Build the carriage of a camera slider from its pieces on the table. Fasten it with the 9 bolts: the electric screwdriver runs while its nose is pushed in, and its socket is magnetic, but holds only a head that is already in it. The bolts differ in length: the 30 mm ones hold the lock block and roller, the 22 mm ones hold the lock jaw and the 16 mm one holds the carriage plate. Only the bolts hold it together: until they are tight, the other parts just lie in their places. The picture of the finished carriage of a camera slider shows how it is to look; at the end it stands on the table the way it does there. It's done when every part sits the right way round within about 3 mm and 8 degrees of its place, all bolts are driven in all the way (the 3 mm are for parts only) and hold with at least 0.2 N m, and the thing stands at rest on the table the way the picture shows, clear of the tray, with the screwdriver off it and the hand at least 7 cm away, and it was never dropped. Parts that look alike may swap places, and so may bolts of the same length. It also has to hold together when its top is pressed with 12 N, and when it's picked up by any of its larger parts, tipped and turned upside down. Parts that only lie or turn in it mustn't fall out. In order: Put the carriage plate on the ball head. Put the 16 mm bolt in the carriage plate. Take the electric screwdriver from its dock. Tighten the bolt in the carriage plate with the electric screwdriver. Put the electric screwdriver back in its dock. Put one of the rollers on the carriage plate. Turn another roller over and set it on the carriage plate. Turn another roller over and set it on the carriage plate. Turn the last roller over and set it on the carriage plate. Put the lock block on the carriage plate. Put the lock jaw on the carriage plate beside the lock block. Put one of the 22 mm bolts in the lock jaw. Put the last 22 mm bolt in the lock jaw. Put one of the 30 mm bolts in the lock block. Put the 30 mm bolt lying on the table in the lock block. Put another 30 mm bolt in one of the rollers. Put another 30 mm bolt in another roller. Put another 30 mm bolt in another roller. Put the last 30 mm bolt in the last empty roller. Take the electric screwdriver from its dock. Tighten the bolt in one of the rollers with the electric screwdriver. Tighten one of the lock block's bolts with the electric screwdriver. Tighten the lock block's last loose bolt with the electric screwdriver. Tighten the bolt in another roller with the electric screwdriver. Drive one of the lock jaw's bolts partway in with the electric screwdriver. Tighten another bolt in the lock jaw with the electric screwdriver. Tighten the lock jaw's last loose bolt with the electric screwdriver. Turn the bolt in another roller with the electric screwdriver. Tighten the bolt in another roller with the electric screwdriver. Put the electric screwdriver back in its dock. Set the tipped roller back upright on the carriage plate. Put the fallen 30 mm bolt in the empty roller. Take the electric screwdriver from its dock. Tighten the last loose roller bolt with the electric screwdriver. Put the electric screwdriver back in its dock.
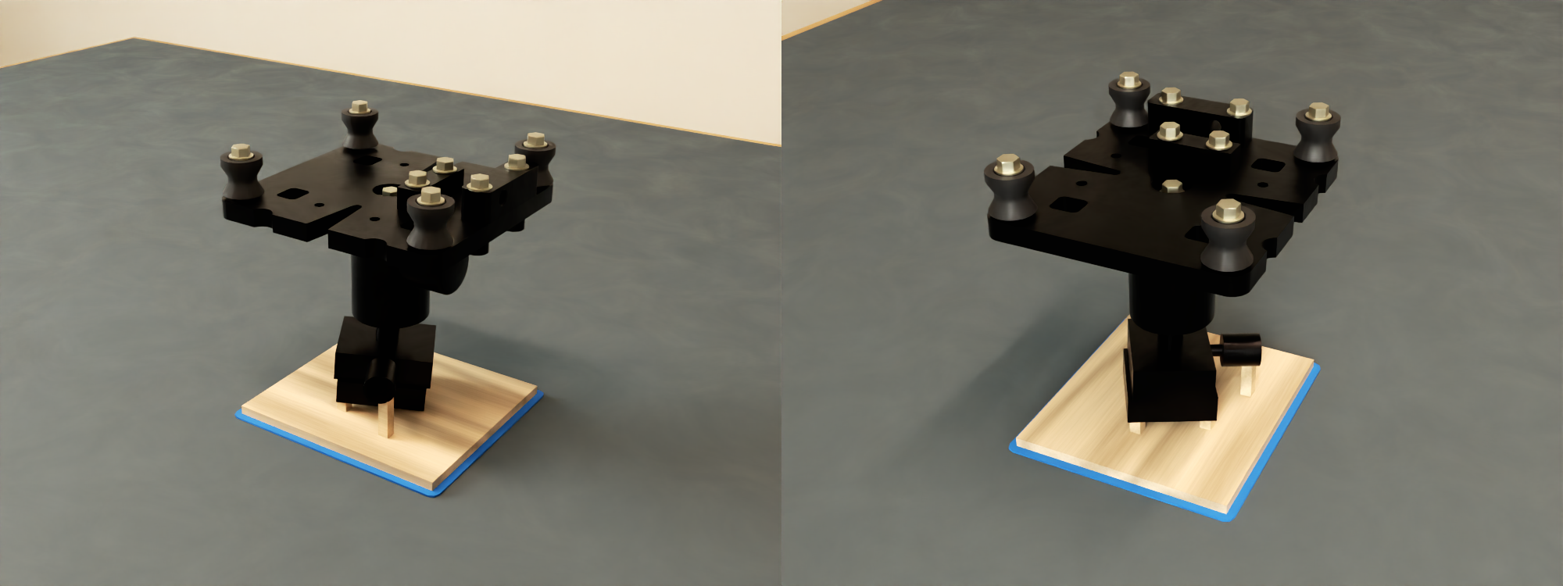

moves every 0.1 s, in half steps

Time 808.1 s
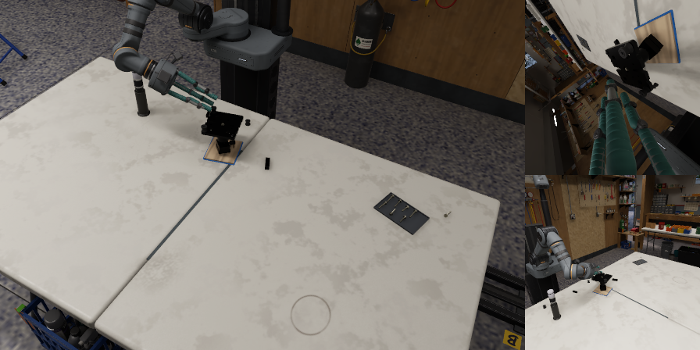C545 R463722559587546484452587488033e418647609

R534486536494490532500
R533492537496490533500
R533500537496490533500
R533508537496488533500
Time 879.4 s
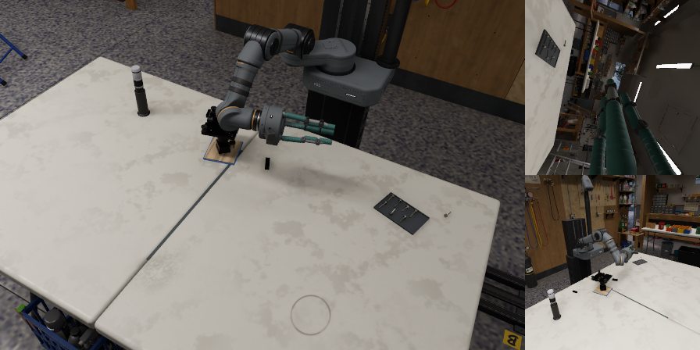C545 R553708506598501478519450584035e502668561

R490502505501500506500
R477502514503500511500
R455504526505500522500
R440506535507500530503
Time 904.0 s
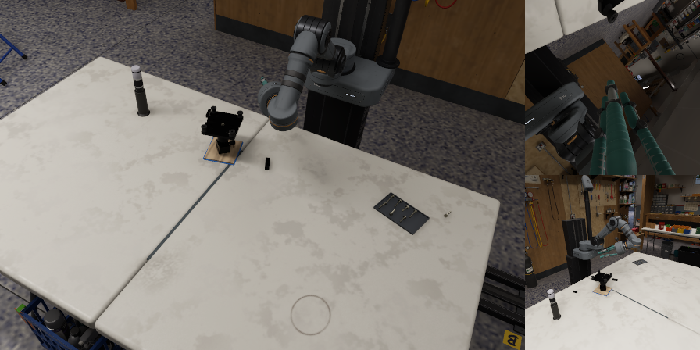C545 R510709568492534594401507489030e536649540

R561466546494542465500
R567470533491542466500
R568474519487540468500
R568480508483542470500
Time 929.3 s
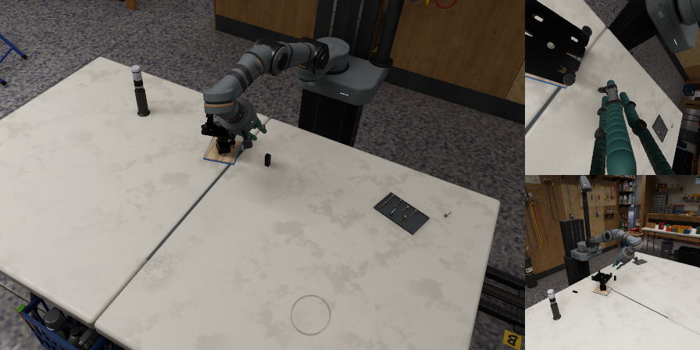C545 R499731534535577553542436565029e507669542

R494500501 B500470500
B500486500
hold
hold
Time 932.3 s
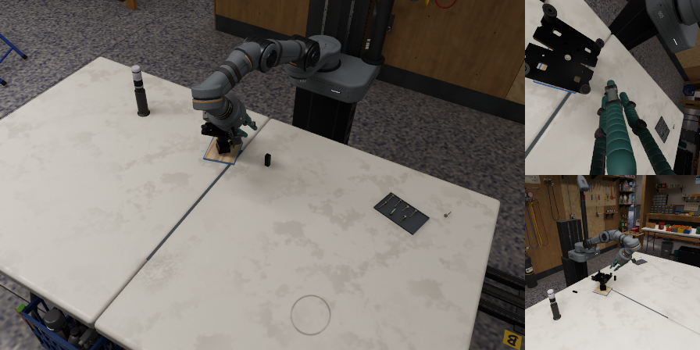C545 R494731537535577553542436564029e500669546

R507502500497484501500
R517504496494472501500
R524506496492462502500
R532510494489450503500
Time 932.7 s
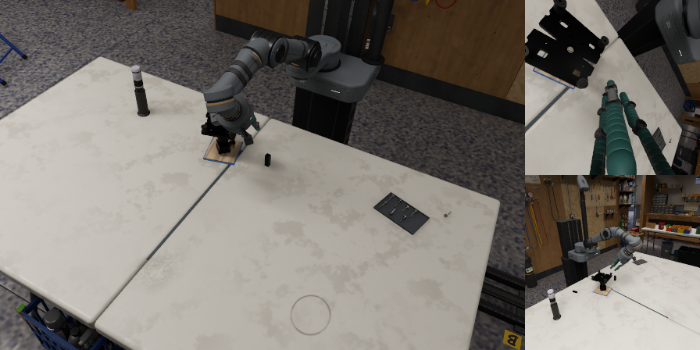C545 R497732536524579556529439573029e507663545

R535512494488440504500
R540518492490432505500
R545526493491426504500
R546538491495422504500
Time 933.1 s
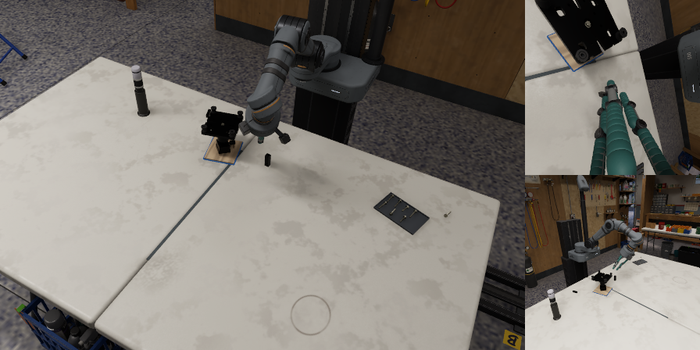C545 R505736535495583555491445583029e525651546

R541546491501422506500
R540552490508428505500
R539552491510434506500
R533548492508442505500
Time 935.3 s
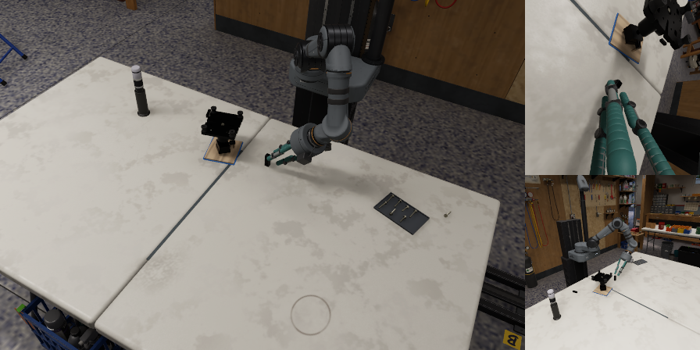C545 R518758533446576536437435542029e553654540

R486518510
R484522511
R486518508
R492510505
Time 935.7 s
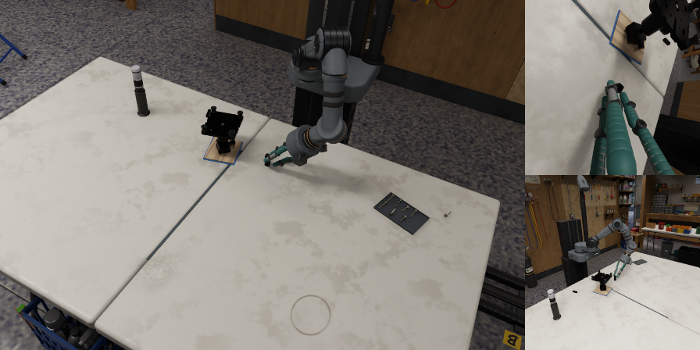C545 R515762535447576536436436542029e551655539

hold
hold
R500500500498500499471
hold
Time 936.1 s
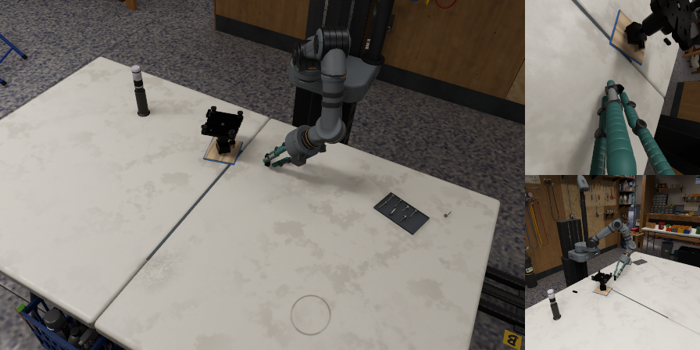C545 R515763535447577536436436543029e551655539

hold
hold
hold
hold
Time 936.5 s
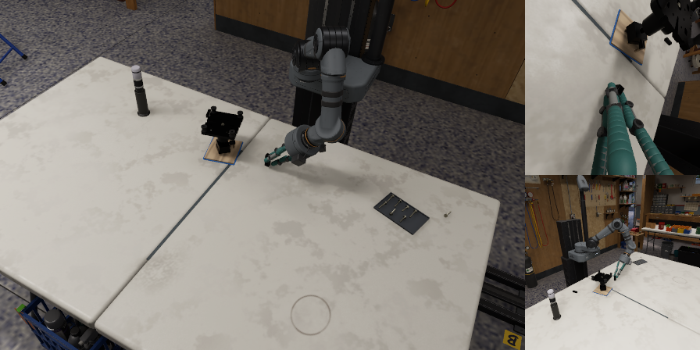C545 R515763535447577536436436543019e550655539

hold
hold
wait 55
R500492500
R498476499
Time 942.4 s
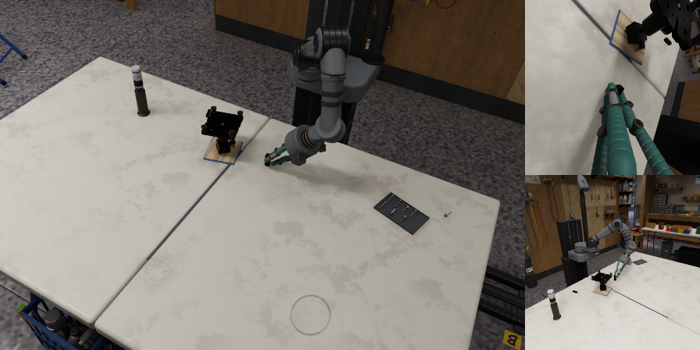C545 R515762535447577536436436543018e550655540

R492458505498498492500
R480444516494496480500
R468436525491496469500
R459434531491496461500
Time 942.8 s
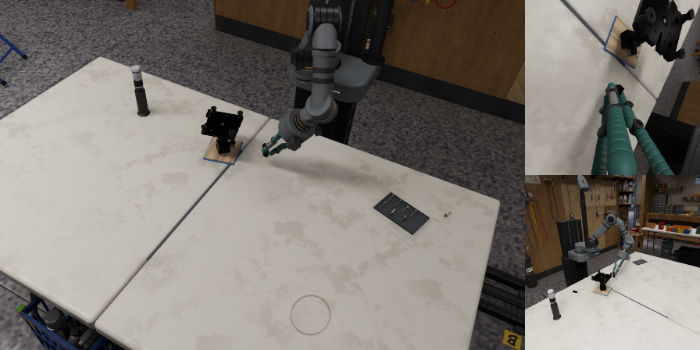C545 R512753537454583532429444543018e542642553

R456434532491494459500
R458434533491494459500
R459436531491496459500
R458440530491496459500
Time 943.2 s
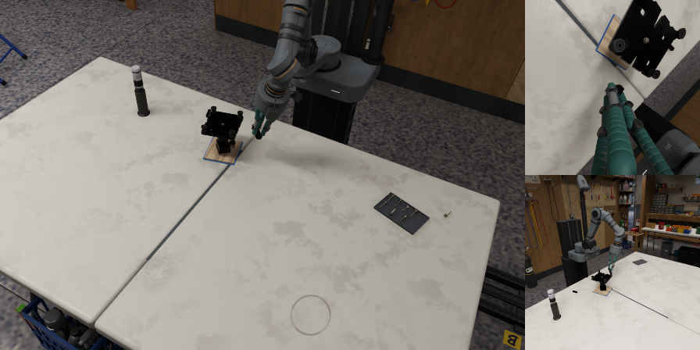C545 R502737545484596522413475543018e527632576

R456446529488494459500
R456454529486494458500
R455464531484494454500
R451474533482492453500
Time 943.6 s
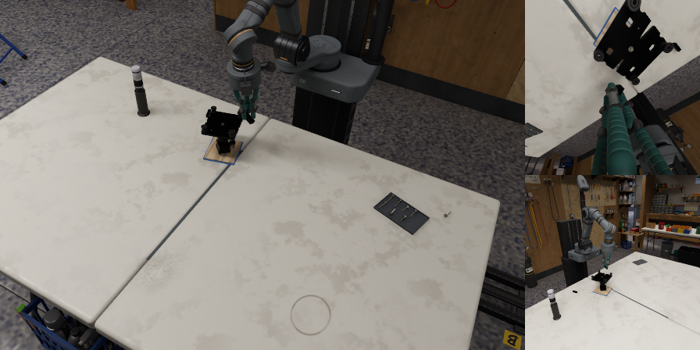C545 R493726552513598512408508539018e514631588

R447484535479492454500
R447494540478494453500
R448504541476494452500
R447512540473494452500
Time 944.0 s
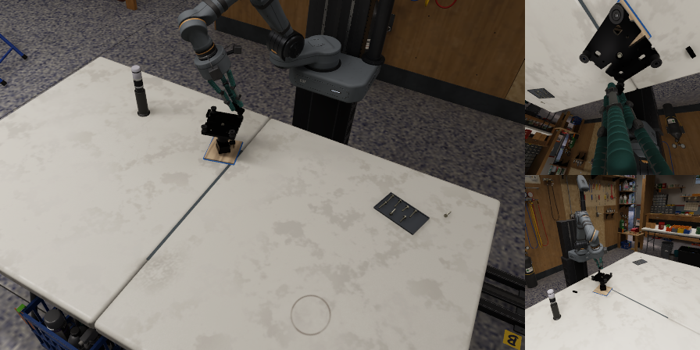C545 R482724560546589498415544530018e492638595

R449516536474494455500
R453516534474496458500
R461518528480498464500
R474524519487498475500
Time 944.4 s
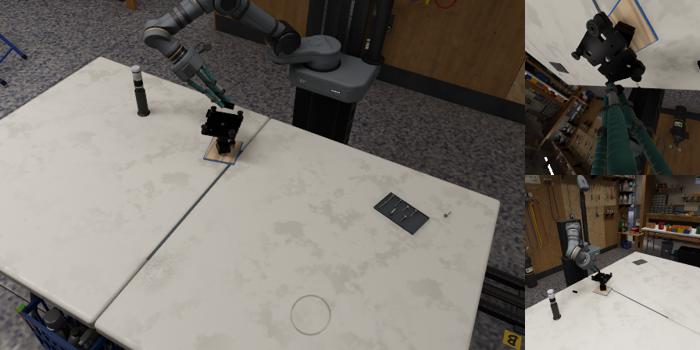C545 R472727568571569486433572516018e469654601

R485528509492498486500
R494530501
R497526501
R500514500
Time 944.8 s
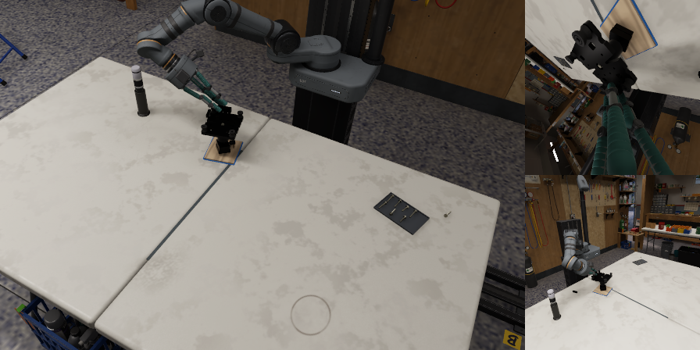C545 R470733569575564484438577513018e464662601

hold
hold
R500500500
hold
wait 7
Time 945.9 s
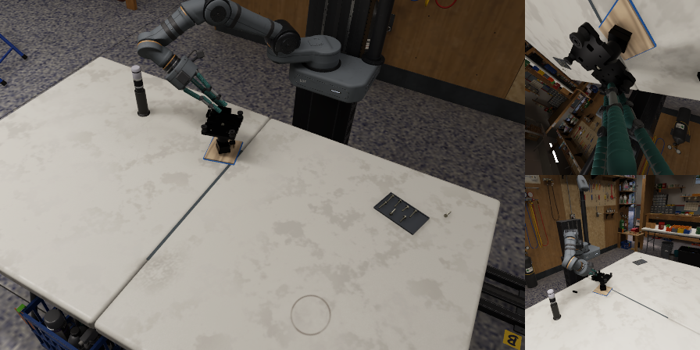C545 R470734569575564484437577513018e464662601

R500504500
R500508500500502500500
R500508500
R499506502
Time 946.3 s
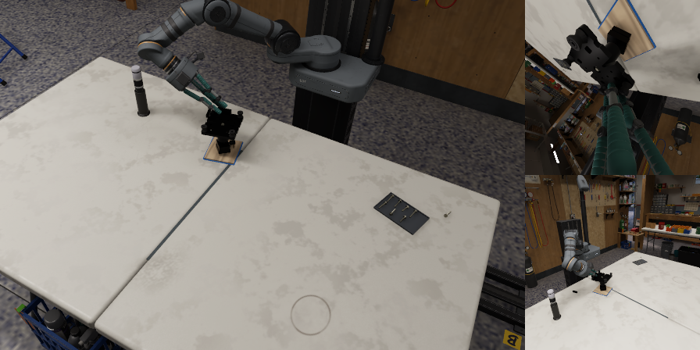C545 R470735569575564484437577514018e464662601

R499504502
R500504500
hold
R500502500
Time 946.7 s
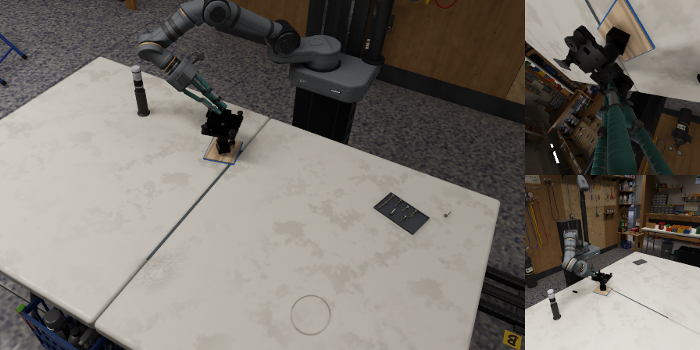C545 R470736569575564484437577514018e463663601

R500502500
R500504500
hold
R500504500
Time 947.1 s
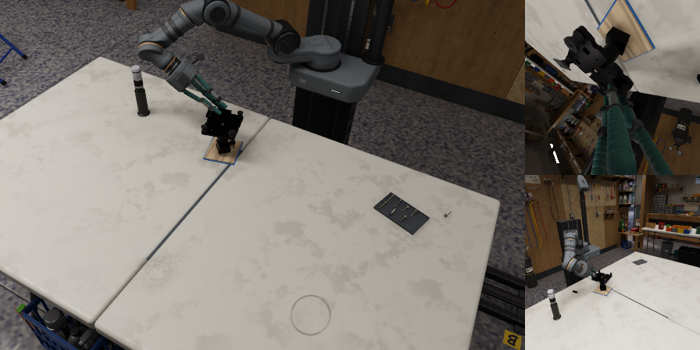C545 R470736569575564483437577514018e463663601

hold
R500502500
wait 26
R500502500502500501514
R500500500502500501507
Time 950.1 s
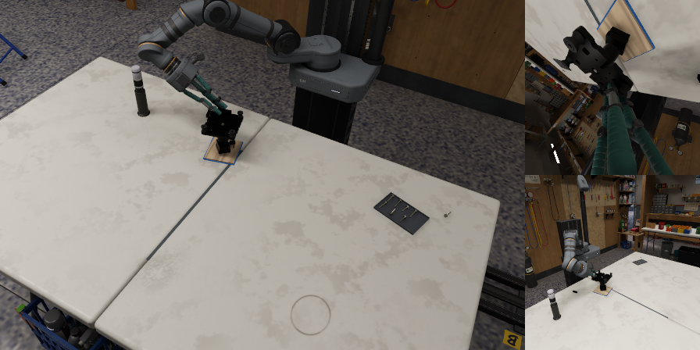C545 R470736569575564484438577514018e463663601

hold
hold
R502500501
hold
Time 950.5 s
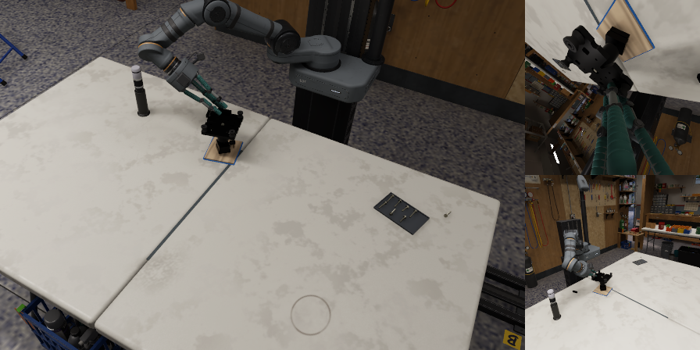C545 R470736569575564484437576514023e463662601

hold
hold
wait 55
R496494500
R486482500
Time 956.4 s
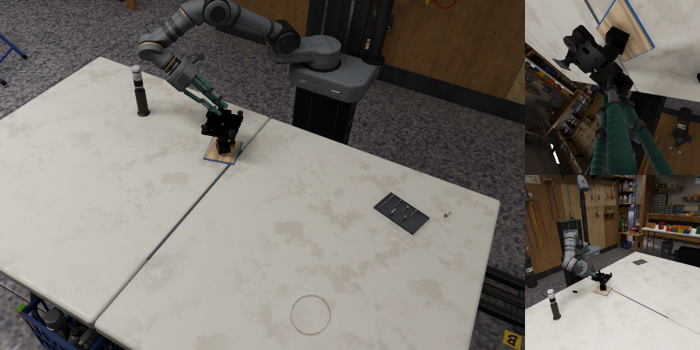C545 R470735569575564484437576514025e463662601

R481470504
R482462505500502500500
R485468512500510507500
R486488519502522515500
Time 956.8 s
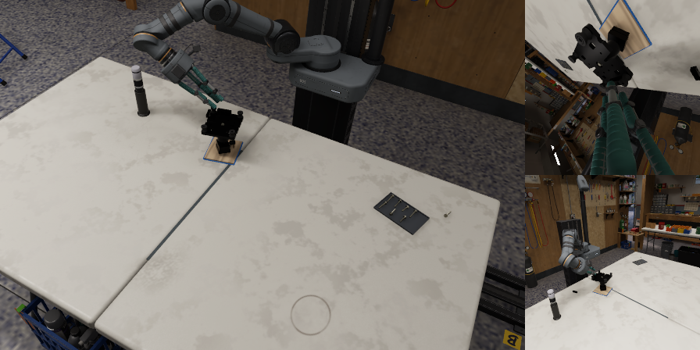C545 R466729570573566482436575516025e464660604

R484502525504534524500
R482510529505540529500
R481512530506544532500e573420539
R480514532506546535500
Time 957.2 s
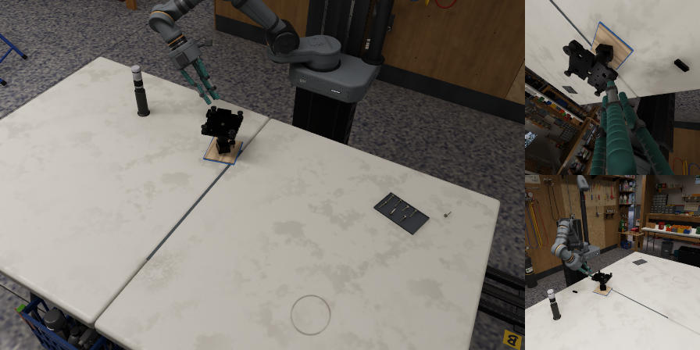C545 R462730576550579466430561538025e475644613

R480516532506546535500
R480516535505544534500
R478520536500544533500
R477528533499544532500
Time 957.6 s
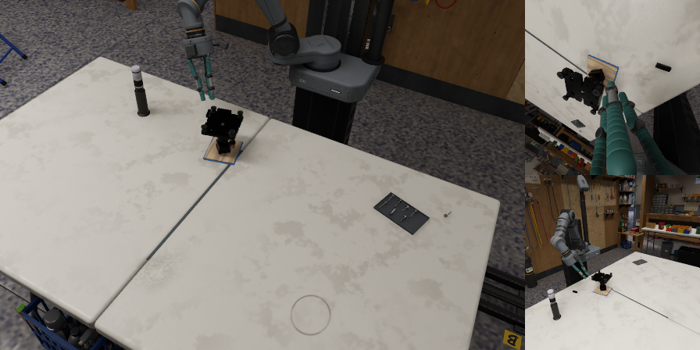C545 R458734583515588456435543563025e493633619

R477532533496542528500
R481532530493540526500
R485530528492536524500
R487530525492532521500
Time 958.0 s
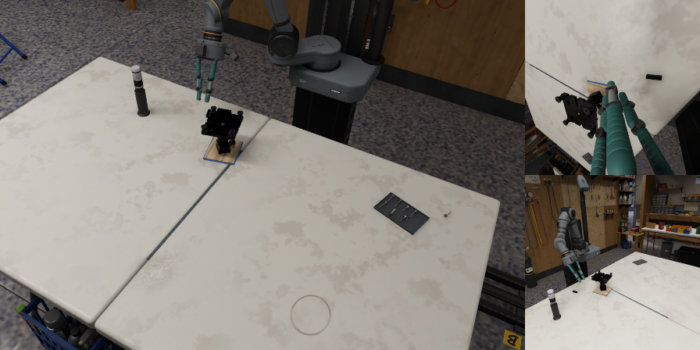C545 R454741590484586451449535578025e500630622

R487528520494526517500e494510494
R488526519496522514500e495516485
R493522512494520513500e499520490
R493522515494520513500
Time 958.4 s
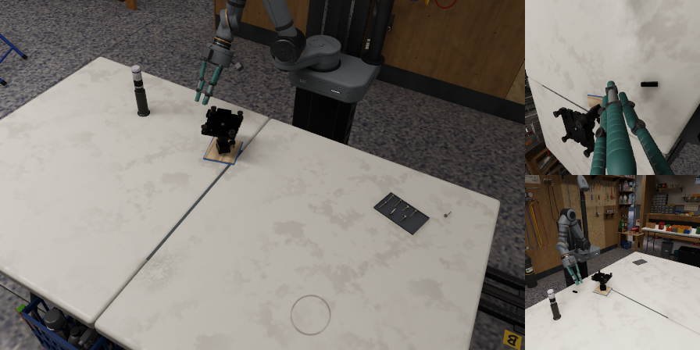C545 R452746593466580451459535584025e499633622

R487524520492524516500
R483530523490530520500e500546519
R484534525489534521500e508562521
R485534524490530520500e512564519
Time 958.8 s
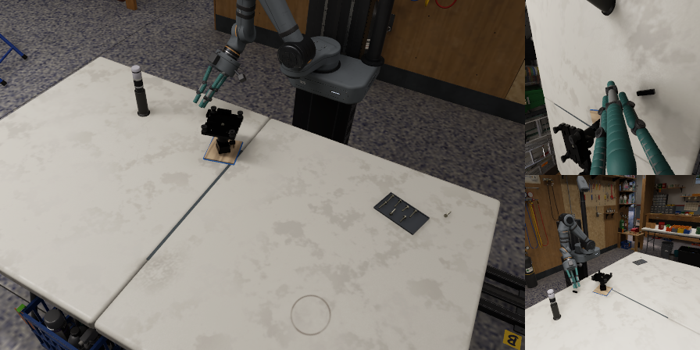C545 R449753598446570454472537589025e498643626

R486532519493522515500e509558513
R486532508496514510500e504548500
R488530497e500536493
R493522493500502500500
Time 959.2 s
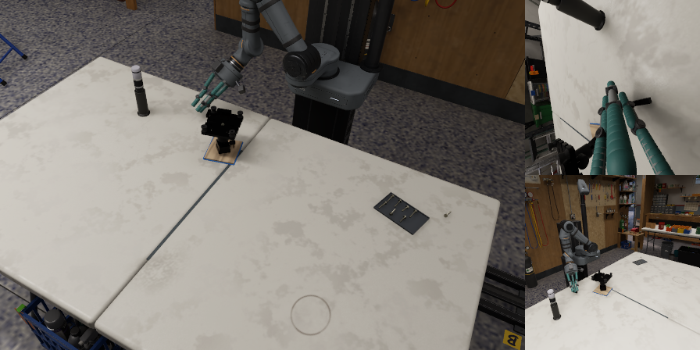C545 R446760600435564458480539590025e499654627

R495512497
hold
R500500500
hold
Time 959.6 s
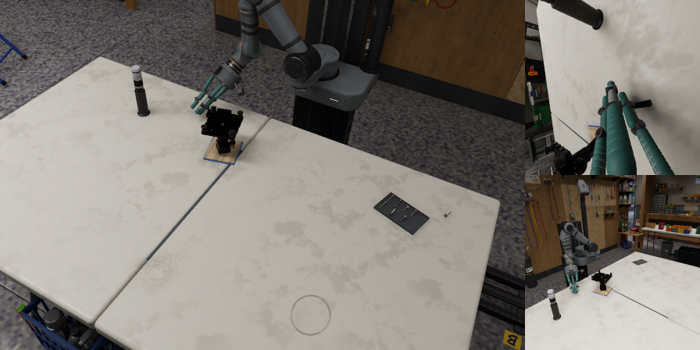C545 R445761600436564458480539590025e498655627

hold
hold
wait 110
R502496501496504495500
R503492502489510491500e508488498
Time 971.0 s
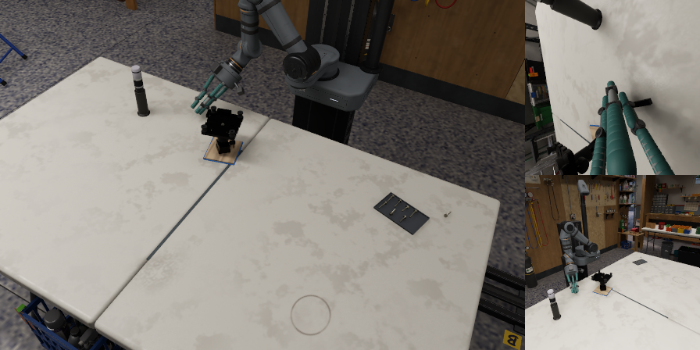C545 R446761600436565458483541590025e498655627

R505486508482516484500e517482496
R505480510475520475500e522478495
R507478511472522473500e520474494
R507478511471524470500e518478497
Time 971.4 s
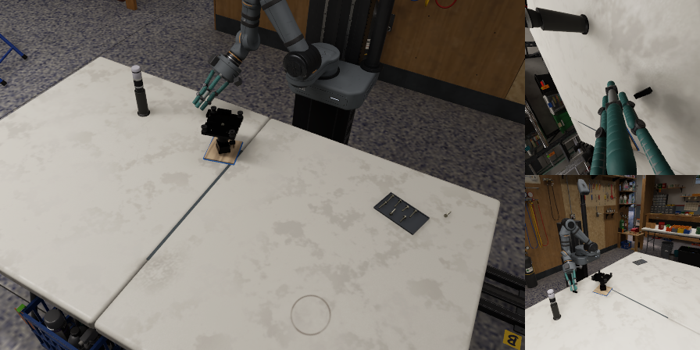C545 R447757602441568456505558582025e502650626

R507478511468526468500e517480496
R507478511469528466500e512484500
R507484511469528464500e512490500
R507484511467530463500e508494503
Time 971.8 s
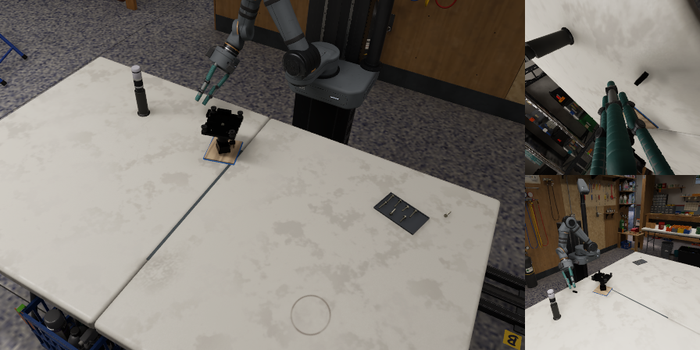C545 R448752605450571451536569563025e506646625

R510490511468534461500
R509494513469534459500
R509496513470534458500
R510498514469536455500
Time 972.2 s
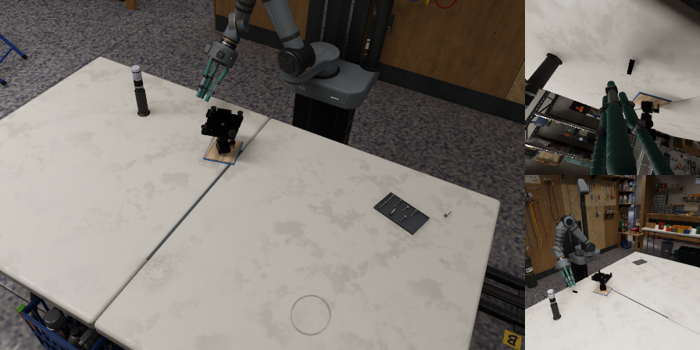C545 R451751607459574446570564533025e504645628

R510500514470538453500e484502521
R509502515472538451500
R510504514473540450500
R509508513474542448500
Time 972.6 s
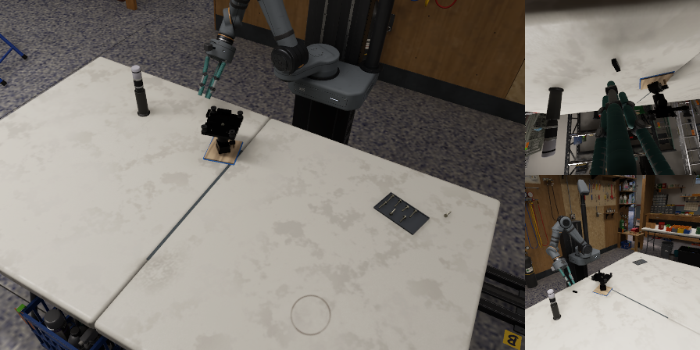C545 R453752611469575442593536498025e500645633

R510514514476542445500
R509516515479542444500
R509518515482542446500
R509520513484538450500
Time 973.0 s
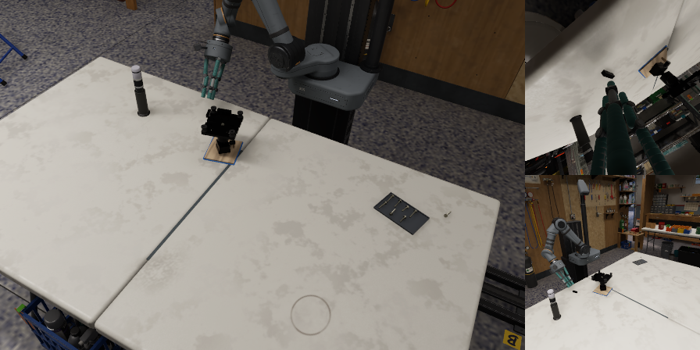C545 R455755614481576438594495466025e493648639

R509522513487534457500
R507520511488528462500
R506516506492522471500
R504514500496514481500
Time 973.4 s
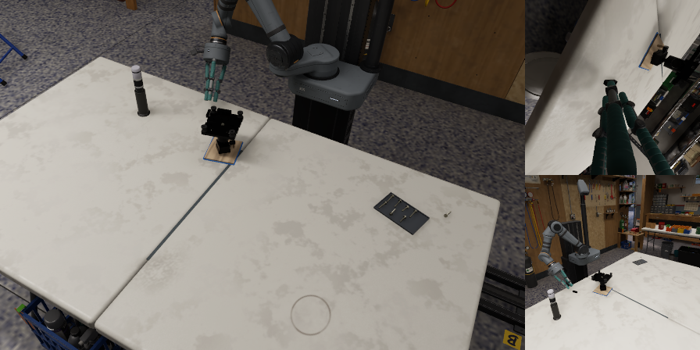C545 R457759615489575435581469450025e488652645

R501518491496508491500
R497520486
R497512489
hold
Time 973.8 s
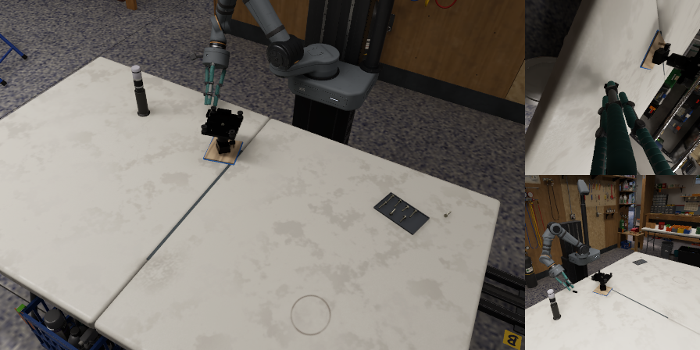C545 R456762613489574434579466449025e485655646

hold
hold
hold
hold
R500500500501500498500
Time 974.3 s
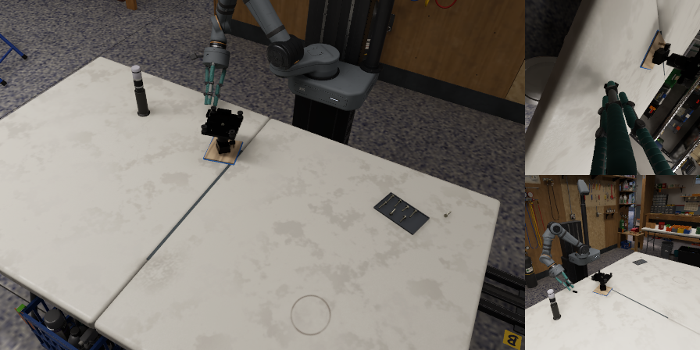C545 R456762613489574434579466449025e485655646

hold
hold
hold
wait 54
R498508492499500502500
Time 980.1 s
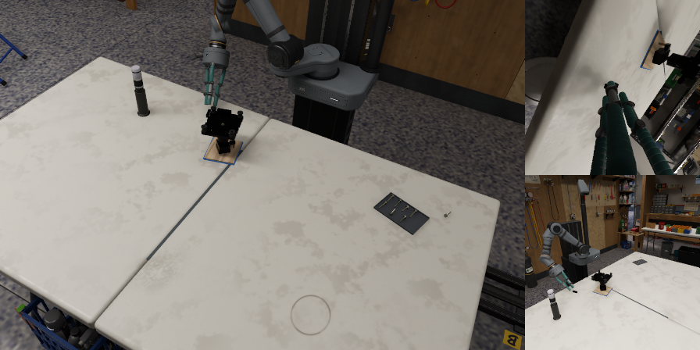C545 R456762613489575434579466449025e485654645

R493518484
R494522480
R497518482
R499512490
